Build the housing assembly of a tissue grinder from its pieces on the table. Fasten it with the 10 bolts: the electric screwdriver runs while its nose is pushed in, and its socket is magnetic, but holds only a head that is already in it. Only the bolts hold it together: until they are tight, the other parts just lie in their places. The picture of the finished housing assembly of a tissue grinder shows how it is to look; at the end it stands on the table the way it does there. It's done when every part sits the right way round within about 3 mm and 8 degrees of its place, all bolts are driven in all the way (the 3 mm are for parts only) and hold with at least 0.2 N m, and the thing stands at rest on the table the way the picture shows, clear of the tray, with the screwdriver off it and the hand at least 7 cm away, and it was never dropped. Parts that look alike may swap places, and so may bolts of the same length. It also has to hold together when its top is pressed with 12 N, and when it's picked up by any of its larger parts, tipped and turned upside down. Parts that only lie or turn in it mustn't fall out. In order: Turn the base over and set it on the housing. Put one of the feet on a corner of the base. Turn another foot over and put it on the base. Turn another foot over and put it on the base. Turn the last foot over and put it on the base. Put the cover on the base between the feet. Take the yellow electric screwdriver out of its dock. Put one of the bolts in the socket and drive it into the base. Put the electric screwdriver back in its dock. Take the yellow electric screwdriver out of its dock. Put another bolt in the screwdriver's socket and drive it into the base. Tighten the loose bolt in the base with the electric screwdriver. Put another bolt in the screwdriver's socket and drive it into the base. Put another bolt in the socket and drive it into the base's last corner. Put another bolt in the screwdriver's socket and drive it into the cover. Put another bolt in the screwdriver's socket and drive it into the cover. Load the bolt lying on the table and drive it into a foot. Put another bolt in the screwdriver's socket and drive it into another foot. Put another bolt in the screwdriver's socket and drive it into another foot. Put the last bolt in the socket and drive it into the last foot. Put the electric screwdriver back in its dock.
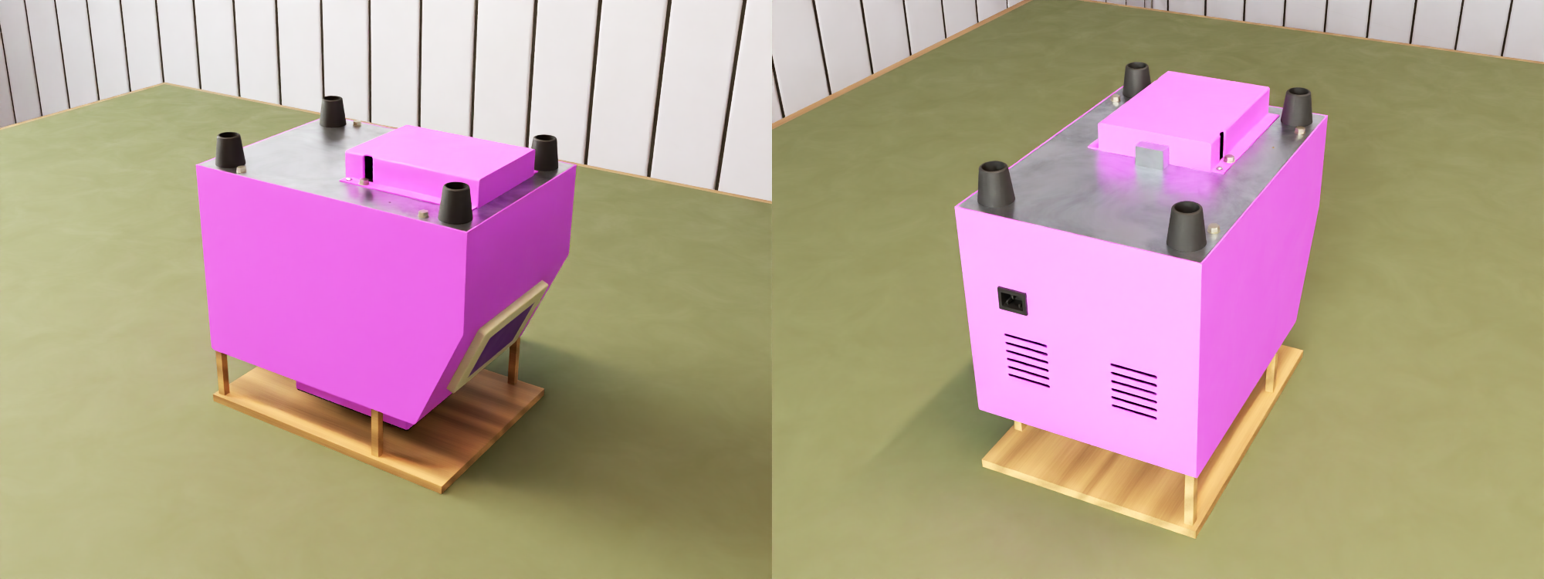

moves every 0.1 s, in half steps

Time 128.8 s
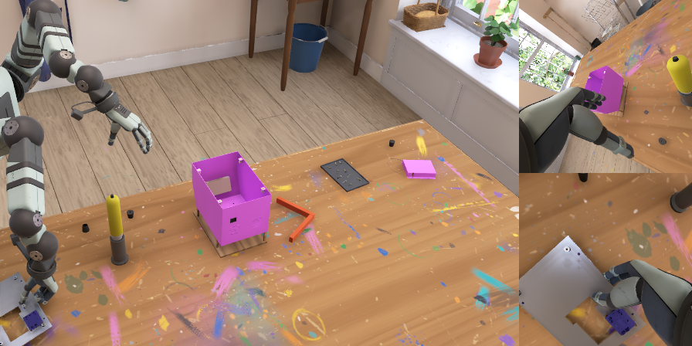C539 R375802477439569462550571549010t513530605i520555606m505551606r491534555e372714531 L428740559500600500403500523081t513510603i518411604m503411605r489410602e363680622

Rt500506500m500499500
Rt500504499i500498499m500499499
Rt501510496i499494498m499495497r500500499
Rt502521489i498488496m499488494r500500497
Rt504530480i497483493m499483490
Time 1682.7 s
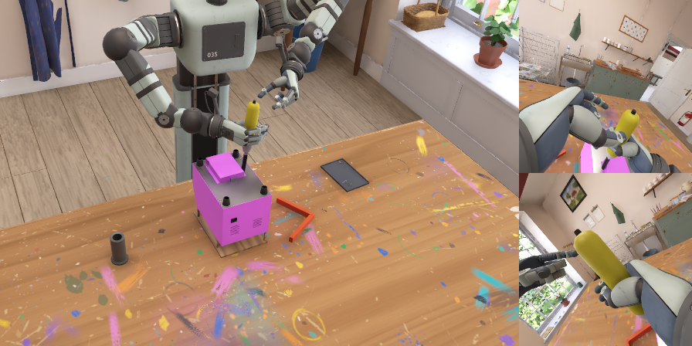C539 R518728572593504535535498407000t512546597i518538603m504533601r490535601e418689604 L519709576423534445442500581034t513493604i513429605m506463562r492467555e574665678

L481508488
L483506490
L487504493
L492502497
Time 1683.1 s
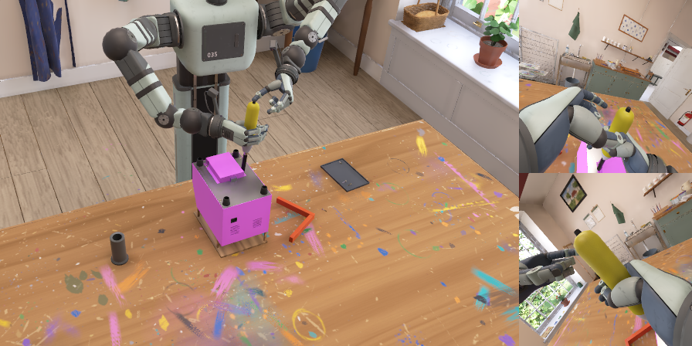C539 R518728572593504535535498407000t512546597i518538603m504533601r490535601e418689604 L515711573423534445442500581035t513493604i512427605m506463562r492467555e571665674

hold
hold
hold
hold
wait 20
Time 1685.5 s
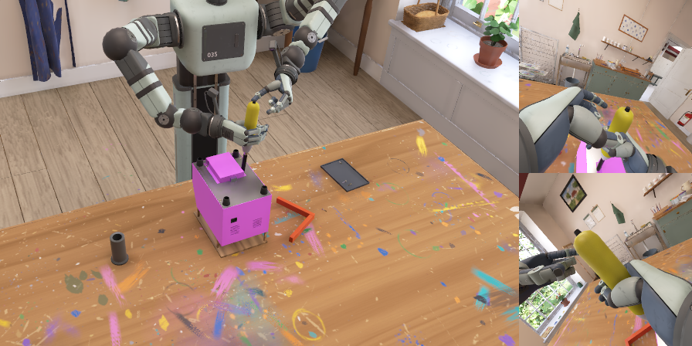C539 R518728572593504535535498407000t512546597i518538603m504533601r490535601e418689604 L515711573423534445442500581035t513493604i512427605m506463562r492467555e571665674

hold
hold
hold
hold
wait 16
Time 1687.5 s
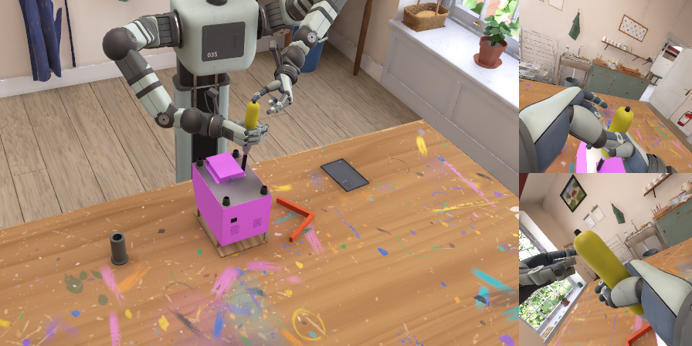C539 R518728572593504535535498407000t512546597i518538603m504533601r490535601e418689604 L515711573423534445442500581035t513493604i512427605m506463562r492467555e571665674

hold
hold
hold
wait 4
Lt500498500i500503500
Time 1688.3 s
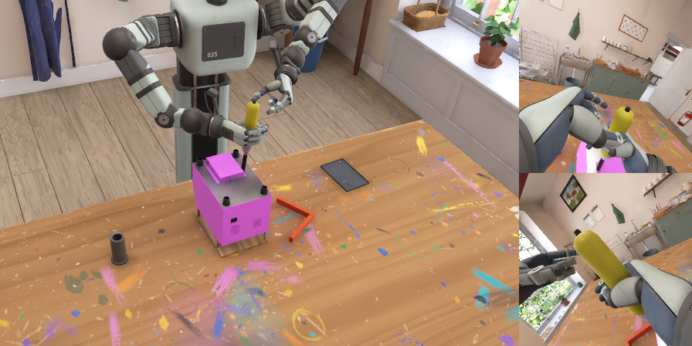C539 R518728572593504535535498407000t512546597i518538603m504533601r490535601e418689604 L515711573423534445442500581035t513493604i512428605m506463562r492467555e571665674

L496500498t500494500i500505500
L491502495t501487500i501511500m500500498r500499498
L485506492t500499500i500501500m500500501r500499500
L483510490i500497500r500500501
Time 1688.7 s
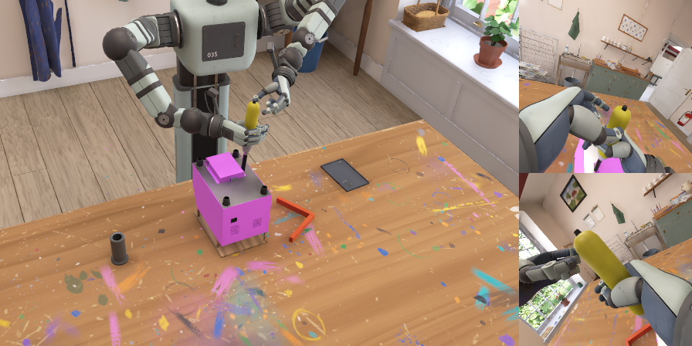C539 R518728572593504535535498407000t512546597i518538603m504533601r490535601e418689604 L513712572423534445442500581025t513487604i513434605m506463562r492466555e569666672

L481510490
L483508490t500503500
L487506493
L492502497
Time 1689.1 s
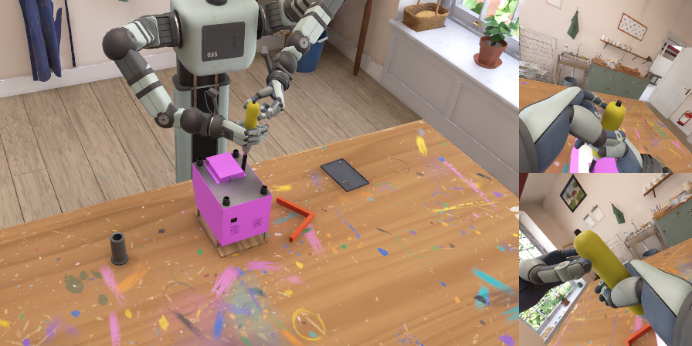C539 R518728572593504535535498407000t512546597i518538603m504533601r490535601e418689604 L510714569423534445442500581031t513491604i513430605m506463563r492466556e567667669

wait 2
R500504502 L500500502t500498500i500501500
Lt500495500i500504500
Lt500494500i500505500
Li500505500
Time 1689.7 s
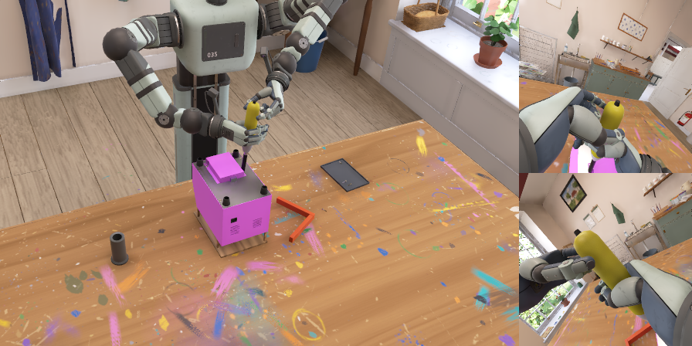C539 R518728572593504535535498407000t512546597i518538603m504533601r490535601e418689604 L509714569423534445442500581026t513487604i513434605m506463563r492466556e566667668

Lt500495500i500505500m500500499r500500499
Lt501483497i502517497m500500497r500500498
Lt502474493i503525493r500500497
L500498502t502474491i503526490m500500497
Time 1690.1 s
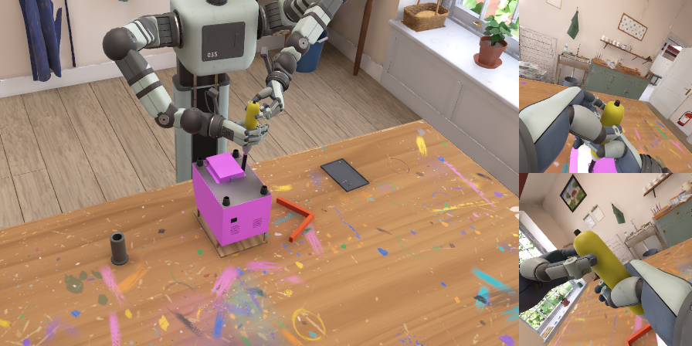C539 R518728572593504535535498407000t512546597i518538603m504533601r490535601e418689604 L509714569423534445442500581016t513480604i513440605m506463560r492466554e566667668

Lt504466485i505534484m500500497r500500498
Lr500500498
Lt505464484i507536483m500500497r500500498
Lr500500498
Lm500500497r500500498
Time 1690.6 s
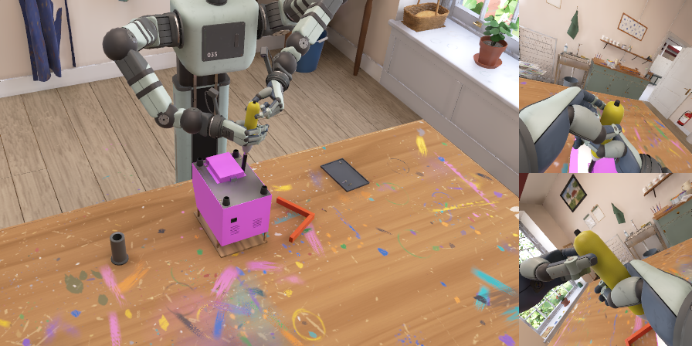C539 R518728572593504535536498407000t512546597i518538603m504533601r490535601e418689604 L509714569423534445442500581015t513480604i513440605m506463556r492466550e566667668

Lt504464483r500500498
Lm500500498r500499498
Lm500499498
Lr500499499
Lr500499499
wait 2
Lr499499499
R498506502 L500500502
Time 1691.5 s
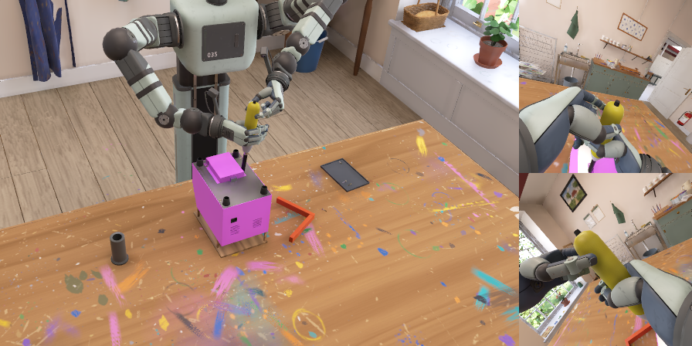C539 R518728572593504536536498407000t512546597i518538603m504533601r490535601e418689604 L509714569423534445442500581016t513479604i513440605m506462553r491464547e566667668

R498508502
L500502502
R498508502 L500502502
L500502502
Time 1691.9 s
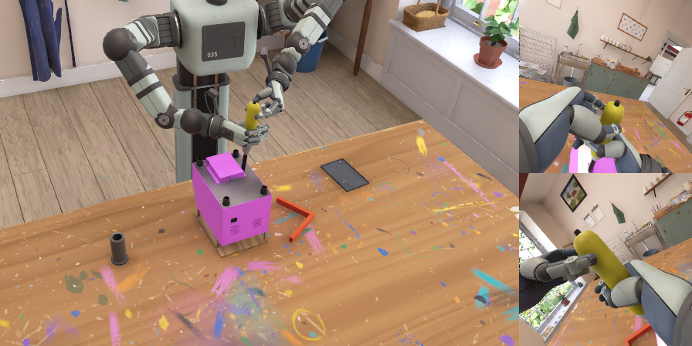C539 R518729572593504536536498407000t512546597i518538603m504533601r490535601e418689604 L509714569423533445442500581016t513479604i513440605m506462553r491464547e566667668

R498508500
hold
hold
L500500502
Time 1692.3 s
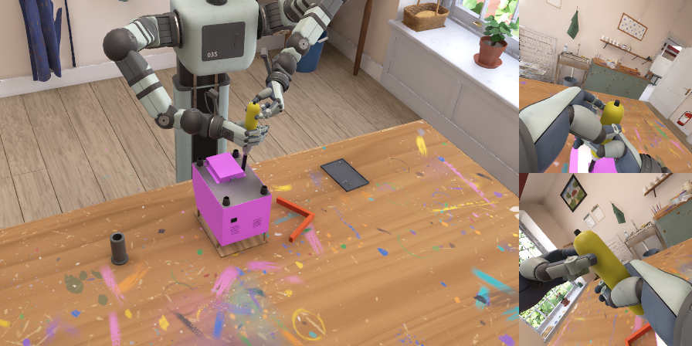C539 R518729572593504536536498407000t512546597i518538603m504533601r490535601e418689604 L509714569423534445442500581016t513479604i513440605m506462553r491464547e566667668

R498508502
L500502502
hold
R498508500
